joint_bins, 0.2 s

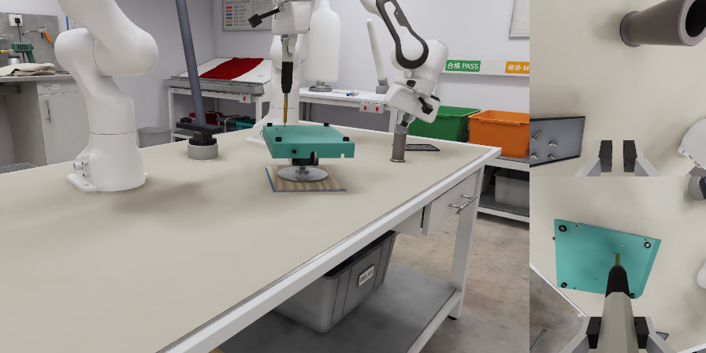R joints -63 31 123 132 -28 69 19, 336 9 351, 0 0 -100, -83 56 0, 28. L joints -36 14 12 136 9 50 113, 464 516 110, -23 -29 -93, -54 -75 37, 10. Camera 1067 -962 345, -61 74 -28, 77 64 2

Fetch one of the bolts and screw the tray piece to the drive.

128 128 128 128 128 128 128 0 129 129 120 133 121 109 145 31
